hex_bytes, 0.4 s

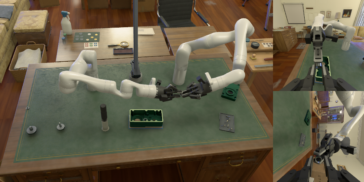R 265 1053 1027, 96 25 15, 25 -97 3, 28. L 313 1058 1034, -93 34 -12, -13 0 99, 16. Camera 1349, 2 71 70, 100 -2 0

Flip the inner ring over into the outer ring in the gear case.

800800800800800800D8B800800800800800800DD9
